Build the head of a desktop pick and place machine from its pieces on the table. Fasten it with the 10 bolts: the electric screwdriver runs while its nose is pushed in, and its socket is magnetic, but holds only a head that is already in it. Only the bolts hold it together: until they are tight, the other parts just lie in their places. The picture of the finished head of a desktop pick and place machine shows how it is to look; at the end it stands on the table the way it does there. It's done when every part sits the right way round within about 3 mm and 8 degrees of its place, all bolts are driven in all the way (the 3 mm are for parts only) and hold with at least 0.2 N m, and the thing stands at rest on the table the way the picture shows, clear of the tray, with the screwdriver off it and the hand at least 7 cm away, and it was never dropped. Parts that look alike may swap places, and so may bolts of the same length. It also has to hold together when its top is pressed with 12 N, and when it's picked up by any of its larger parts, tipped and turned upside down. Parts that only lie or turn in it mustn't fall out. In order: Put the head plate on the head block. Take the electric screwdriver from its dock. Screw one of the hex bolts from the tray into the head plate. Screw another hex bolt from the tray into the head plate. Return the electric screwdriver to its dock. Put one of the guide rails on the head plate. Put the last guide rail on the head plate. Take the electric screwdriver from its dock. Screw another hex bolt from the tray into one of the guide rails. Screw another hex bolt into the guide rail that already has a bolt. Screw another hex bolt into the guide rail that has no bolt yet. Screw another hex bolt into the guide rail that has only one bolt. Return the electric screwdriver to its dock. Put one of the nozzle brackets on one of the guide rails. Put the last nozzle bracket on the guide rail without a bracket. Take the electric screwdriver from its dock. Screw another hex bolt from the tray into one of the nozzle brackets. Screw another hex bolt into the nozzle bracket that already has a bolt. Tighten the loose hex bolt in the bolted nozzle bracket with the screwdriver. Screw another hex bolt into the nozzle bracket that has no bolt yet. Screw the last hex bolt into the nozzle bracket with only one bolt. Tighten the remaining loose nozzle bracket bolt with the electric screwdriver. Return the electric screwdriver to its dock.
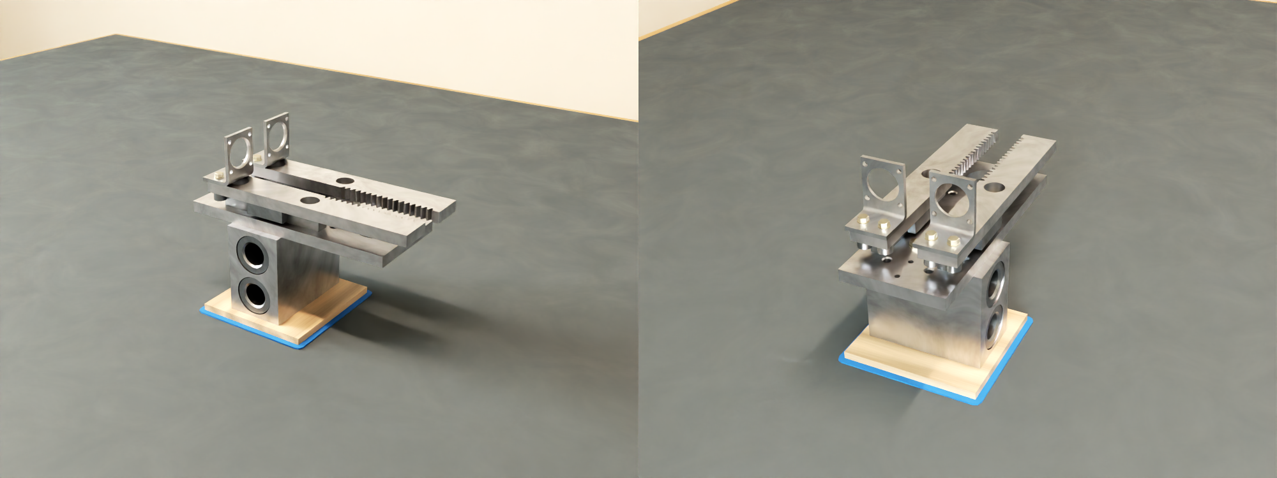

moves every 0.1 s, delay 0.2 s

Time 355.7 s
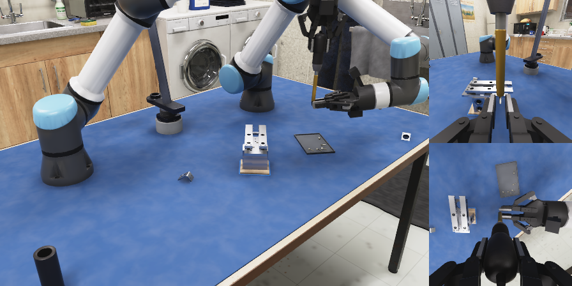C526 R575558522500600499600500494035 L578599522401514507507500600012

R499498500
R498498500
R495497500 L501500500
R491497499 L503500500
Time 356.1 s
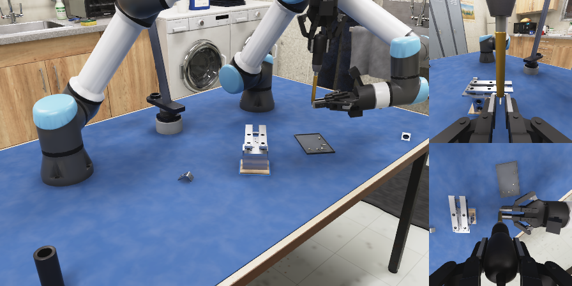C526 R575558522500600499600500494035 L578599522401515507507500600012

R484498496 L507499499
R476502491 L513498499500500500503
R468506487 L517499500500499498500
R462510484 L517502501501499495495
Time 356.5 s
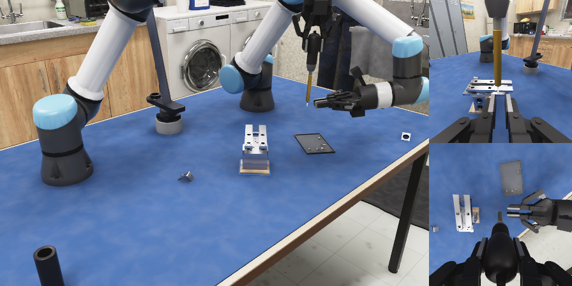C526 R568558520500600499600500494035 L581599522401515507507500600015

R459512482500500500500 L512505504502498491500
R458513481 L508510506502496487500
R459512481500500500500 L504512508502496484505
R458512482 L503513509503496482500
